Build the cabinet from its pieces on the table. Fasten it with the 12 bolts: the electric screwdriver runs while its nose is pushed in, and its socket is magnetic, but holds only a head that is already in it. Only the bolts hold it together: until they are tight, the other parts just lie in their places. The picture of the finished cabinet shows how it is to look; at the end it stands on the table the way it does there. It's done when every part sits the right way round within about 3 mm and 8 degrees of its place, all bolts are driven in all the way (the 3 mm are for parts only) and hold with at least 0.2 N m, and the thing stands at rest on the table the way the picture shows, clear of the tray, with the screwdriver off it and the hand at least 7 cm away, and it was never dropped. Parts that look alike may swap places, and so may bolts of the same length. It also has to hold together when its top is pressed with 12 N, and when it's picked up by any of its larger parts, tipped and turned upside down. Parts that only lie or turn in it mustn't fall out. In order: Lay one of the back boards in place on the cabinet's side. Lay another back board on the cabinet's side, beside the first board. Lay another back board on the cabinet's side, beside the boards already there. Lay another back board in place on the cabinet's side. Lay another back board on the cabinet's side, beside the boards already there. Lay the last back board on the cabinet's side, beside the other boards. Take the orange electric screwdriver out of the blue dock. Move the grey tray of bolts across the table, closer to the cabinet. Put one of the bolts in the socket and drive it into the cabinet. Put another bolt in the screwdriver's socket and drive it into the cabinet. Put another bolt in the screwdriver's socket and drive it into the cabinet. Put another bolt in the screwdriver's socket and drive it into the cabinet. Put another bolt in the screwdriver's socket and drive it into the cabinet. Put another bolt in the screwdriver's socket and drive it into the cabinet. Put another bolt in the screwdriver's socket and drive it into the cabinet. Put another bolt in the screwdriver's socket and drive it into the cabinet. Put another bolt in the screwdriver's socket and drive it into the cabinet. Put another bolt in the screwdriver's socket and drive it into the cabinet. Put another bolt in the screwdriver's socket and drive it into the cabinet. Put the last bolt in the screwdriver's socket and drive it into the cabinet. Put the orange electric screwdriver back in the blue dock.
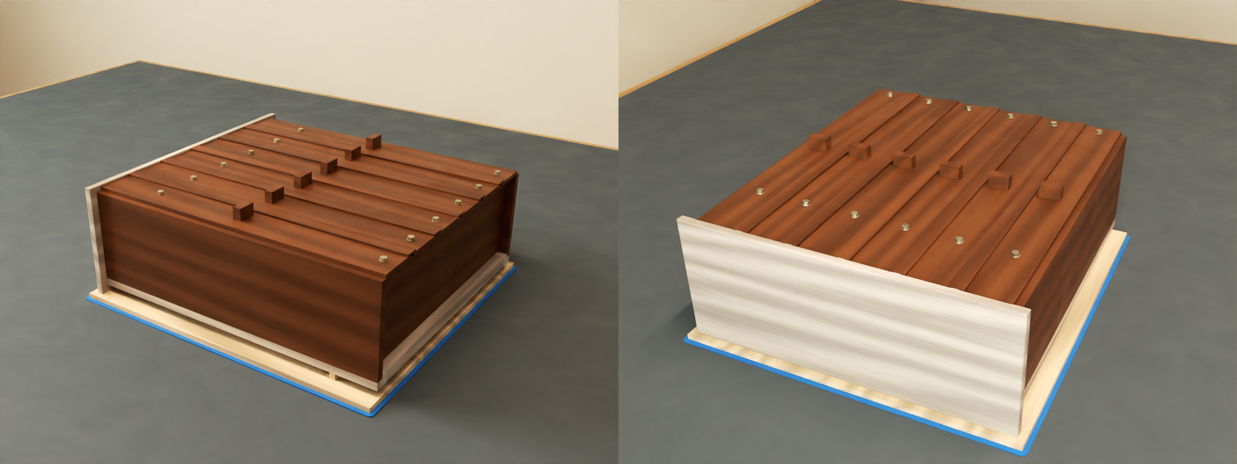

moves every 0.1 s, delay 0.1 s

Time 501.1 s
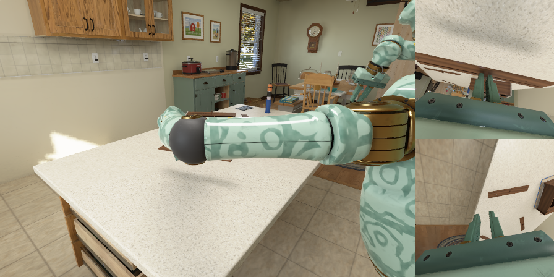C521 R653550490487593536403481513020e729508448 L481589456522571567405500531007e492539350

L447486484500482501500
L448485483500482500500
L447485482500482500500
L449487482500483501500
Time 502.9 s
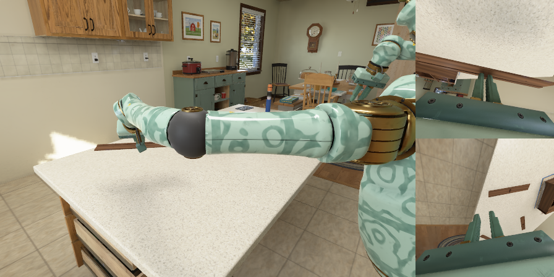C521 R655550492487593536403481514020e730508450 L440578446487571569401499483007e493536352

B511492495
B513491494
B514490493
B515489492
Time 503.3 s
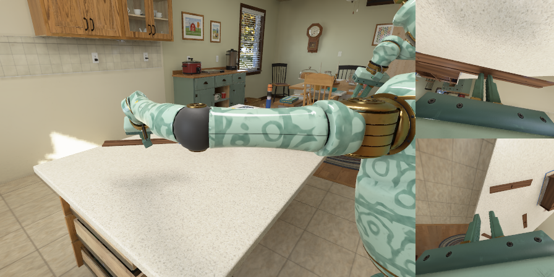C521 R659550498488593536403481516020e733508455 L443578456488571570401499485007e495536361

B518488492
B519488491
B520487490
B521485490
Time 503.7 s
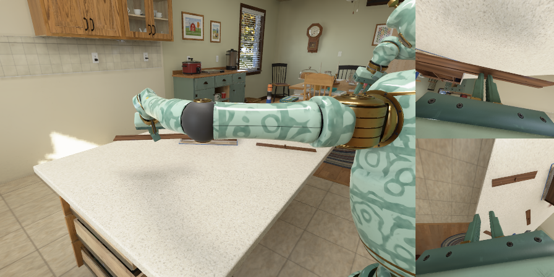C521 R665550507489593536404481518020e739508461 L448578471490571570401499487007e497536375

B523484490
B524484489
B524484488
B525483488
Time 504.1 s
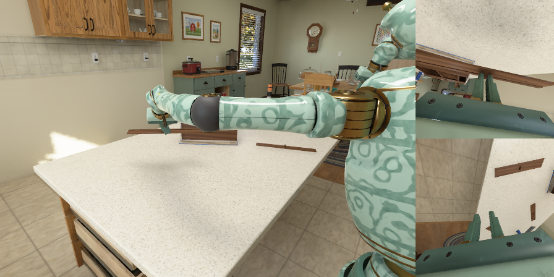C521 R674550518490593536404481522020e746508470 L456578489493571570400499491007e501536391

B526482488
B526482488
B526482487
B527481487
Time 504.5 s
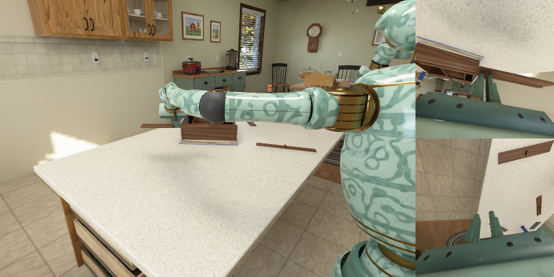C521 R684550530491593537405481525020e754508479 L465578509495571570400499494007e507536409

B527481488
B526482488
B526482487
B526482487
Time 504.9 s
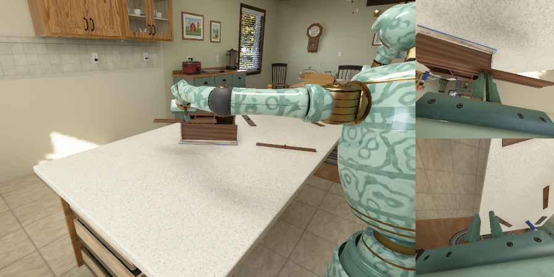C521 R694550541493593537406481529020e762508488 L475578529498571571400499498007e513536428

B525483488
B525483489
B524483489
B523484489
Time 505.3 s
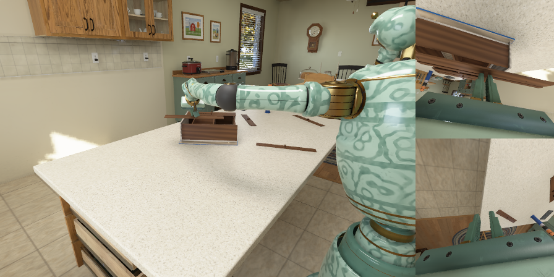C521 R704550552494593537407481532020e770508496 L485578547500571571400499502007e519536445

B522485489
B521486490
B519487491
B518488492
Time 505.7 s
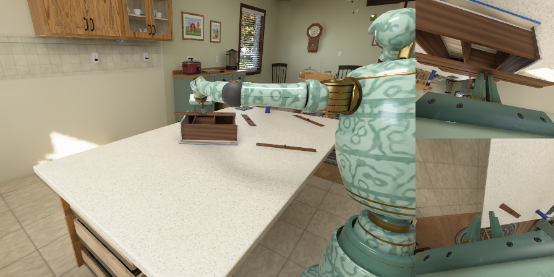C521 R713550560495593537408481535020e778508503 L493578562502571570400499505007e525536459

B517488492
B515489493
B513491494
B512492494
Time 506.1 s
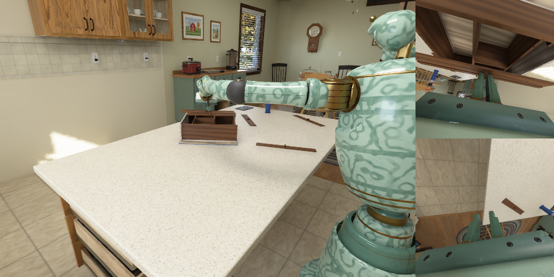C521 R720550566496593538409481537020e783508507 L500578573504571570400499507007e529536469

B510493495
B508495496
B506496497
B504497498
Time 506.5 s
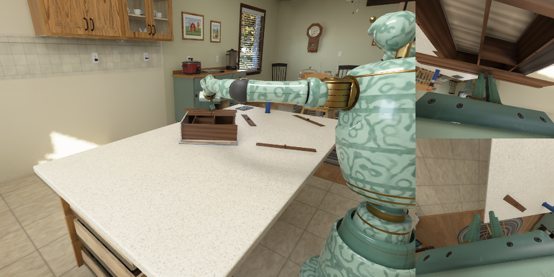C521 R724550570496593538410481538020e786508510 L504578579505571570400499508007e532536475

B502499499
hold
hold
hold
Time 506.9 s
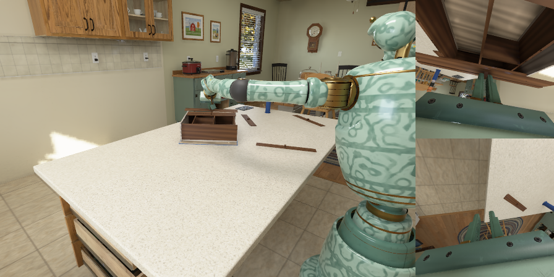C521 R724550570496593538410481538020e786508510 L505578580505571570400499508007e532536476

hold
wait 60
L500501499
L500504498
L499508497501499500500
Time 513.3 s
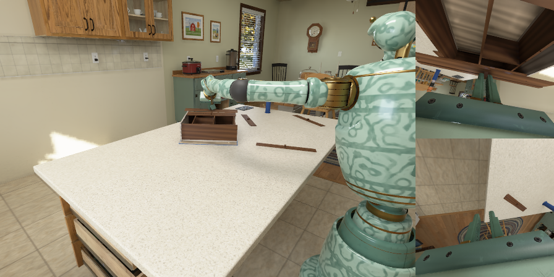C521 R724550570496593538410481538020e786508510 L505579580505571570400499508007e532536475

L499511497
L500510498500499499500
L501507499
L501504499500500500500
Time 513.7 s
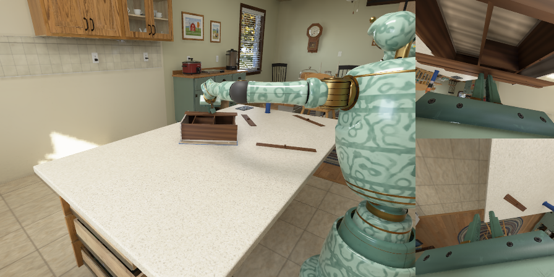C521 R724550570496593538410481538020e786508510 L504583579505570571400500507007e532538475

hold
hold
L500499500
hold
hold
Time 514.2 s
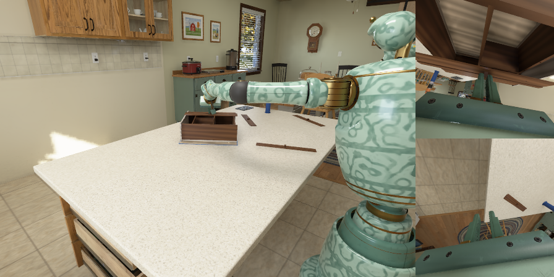C521 R724550570496593538410481538020e786508510 L505584579505570571400499507007e532538475

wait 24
L500500502
L501501506
L502502512
L502503516
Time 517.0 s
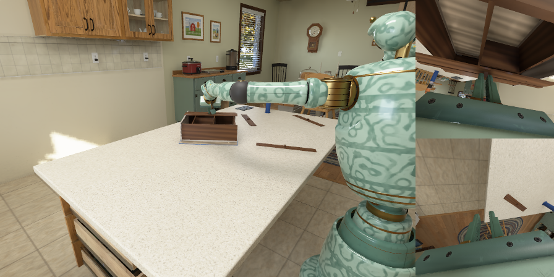C521 R724550570496593538410481538020e786508510 L505584581505570571400500507007e533538478

L501504518
L500504519
L500505517
L500506512500500500500
